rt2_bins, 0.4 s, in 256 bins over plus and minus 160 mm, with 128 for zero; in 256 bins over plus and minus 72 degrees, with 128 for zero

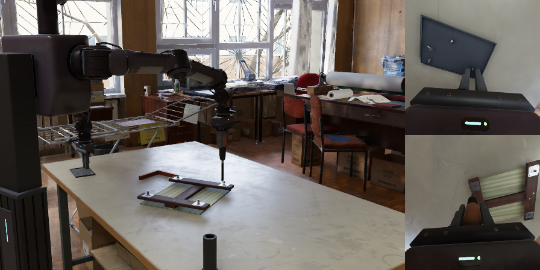R 642 -347 211, 0 0 -100, -100 0 0, 34. L 514 402 19, 0 0 -100, 23 97 0, 12. Base. Camera -931 -1360 651, 80 57 -21, 58 -82 0

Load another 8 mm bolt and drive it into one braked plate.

0 127 128 126 128 128 128 253 128 128 126 128 128 128 228 128 128 128
